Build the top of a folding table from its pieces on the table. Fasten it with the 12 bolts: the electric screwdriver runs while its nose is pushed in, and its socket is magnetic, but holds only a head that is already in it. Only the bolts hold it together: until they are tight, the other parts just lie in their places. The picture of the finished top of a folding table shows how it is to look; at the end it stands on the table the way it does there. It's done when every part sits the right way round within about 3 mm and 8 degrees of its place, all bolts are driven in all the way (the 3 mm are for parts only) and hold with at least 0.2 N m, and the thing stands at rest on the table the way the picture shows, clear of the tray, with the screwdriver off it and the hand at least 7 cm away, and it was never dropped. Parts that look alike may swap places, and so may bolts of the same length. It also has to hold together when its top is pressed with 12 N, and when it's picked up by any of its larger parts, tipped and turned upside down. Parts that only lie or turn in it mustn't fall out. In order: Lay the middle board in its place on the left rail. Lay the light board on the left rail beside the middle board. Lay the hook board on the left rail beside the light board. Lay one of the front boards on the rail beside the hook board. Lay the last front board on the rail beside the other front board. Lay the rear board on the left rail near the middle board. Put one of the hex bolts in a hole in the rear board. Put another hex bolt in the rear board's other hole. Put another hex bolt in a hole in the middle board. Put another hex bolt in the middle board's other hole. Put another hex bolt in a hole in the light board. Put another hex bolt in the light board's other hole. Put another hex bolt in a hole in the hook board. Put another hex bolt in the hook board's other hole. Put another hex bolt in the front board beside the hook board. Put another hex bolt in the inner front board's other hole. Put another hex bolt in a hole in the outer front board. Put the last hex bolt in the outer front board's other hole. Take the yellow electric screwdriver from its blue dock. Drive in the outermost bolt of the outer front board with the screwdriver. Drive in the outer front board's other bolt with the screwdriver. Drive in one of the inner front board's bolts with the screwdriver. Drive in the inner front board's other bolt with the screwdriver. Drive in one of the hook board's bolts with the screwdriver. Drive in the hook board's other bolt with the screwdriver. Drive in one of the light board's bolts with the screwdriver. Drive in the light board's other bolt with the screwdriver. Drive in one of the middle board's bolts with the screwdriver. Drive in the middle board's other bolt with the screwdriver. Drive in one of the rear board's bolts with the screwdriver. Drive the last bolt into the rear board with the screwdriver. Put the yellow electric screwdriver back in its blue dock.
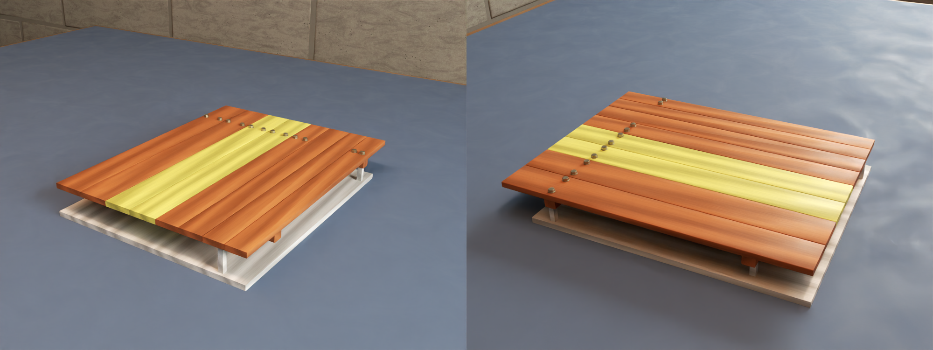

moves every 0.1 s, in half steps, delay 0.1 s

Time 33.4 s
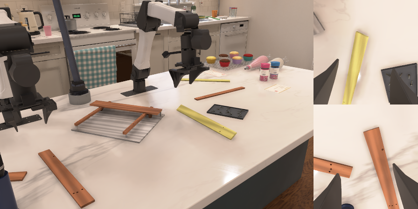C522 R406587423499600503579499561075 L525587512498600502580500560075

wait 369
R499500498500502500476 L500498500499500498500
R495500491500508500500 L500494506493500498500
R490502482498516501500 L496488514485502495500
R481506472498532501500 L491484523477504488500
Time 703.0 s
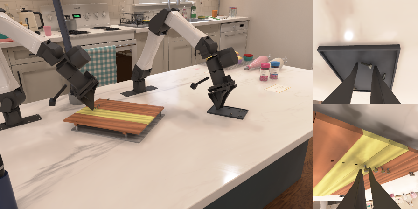C522 R434604491553581524459501591010 L562615507522594473570504571023

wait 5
L502496499
L500492500
L498490501502504499500
L497490503507514499500
L498488504513530497500
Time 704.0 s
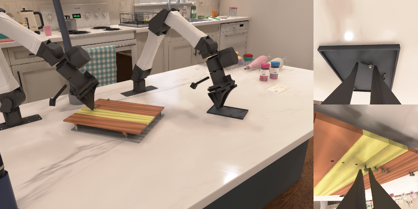C522 R434604491553581524459501591010 L562615508521594474571503570023

L498488504517548496500
L497492508523566496497
L496498514529578496500
L496500514531584500497
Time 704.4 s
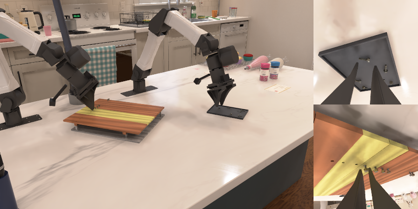C522 R434604491553581524459501591010 L562612509516596479591494540020

L497498508528586502500
L498494501524588503497
L499494498522588505500
L499494493521586506500
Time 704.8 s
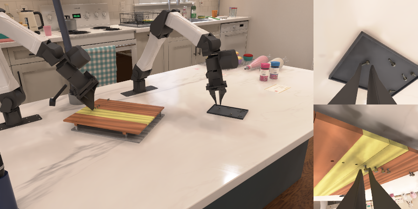C522 R434604491553581524459501591010 L561611510505599491598493480013

L498496491519578507500
L497496490515566508500
L498498491511546506500
L499500493505526503503
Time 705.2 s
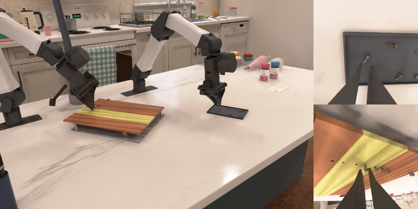C522 R434604491553581524459501591010 L561610509499600501579502438013

L500502497503512500500
L500502500500504500497
L500504500501502502500
hold
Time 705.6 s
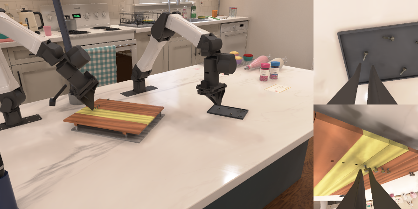C522 R434604491553581524459501591010 L561609508497600502571504430012

hold
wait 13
L500502500500502500500
L500500500499504498500
L497504497500506497500
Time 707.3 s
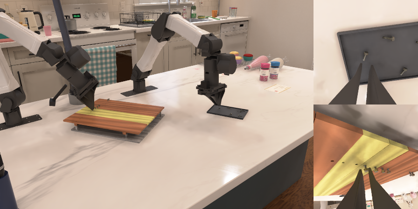C522 R434604491553581524459501591010 L561610508497600503570504429012

L497510500499508498500
L497514500499508498500
L497514500499508498500
L499514498
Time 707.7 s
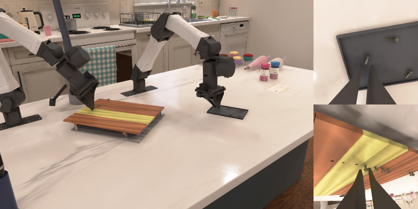C522 R434604491553581524459501591010 L560613509498600503567504426012

L496516498501504502500
L497514503
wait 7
L496510501
L497506503501500502497
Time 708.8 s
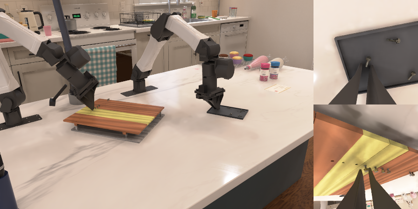C522 R434604491553581524459501591010 L560614509498600503566503425012

L497506503
L497506497500502500497
hold
L500506500498500501497
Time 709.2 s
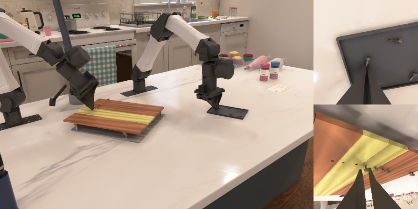C522 R434604491553581524459501591010 L560614509498600503566504425002

hold
hold
L497504497500502500507
hold
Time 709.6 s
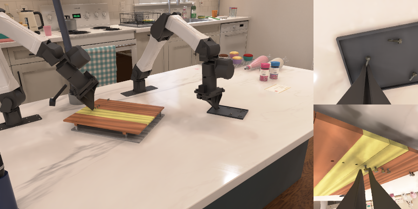C522 R434604491553581524459501591010 L560614509497600503567504425002

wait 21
L499506498
R498500501500500500500 L499508498
R498502501498498501500 L499510498501502502500
hold
R500500500 L502508499
R502490499499500498500 L502496499499500498500
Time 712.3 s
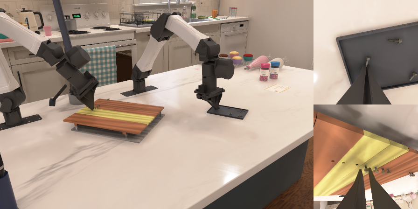C522 R434604491553582523458501591010 L560614509497600503566504425002

R507480496499500496500 L499484493
R525476492492498491500 L493474492496494501500
R546478489483492483530 L482466489491486505500
R571476478472490474500 L467460481485474507500
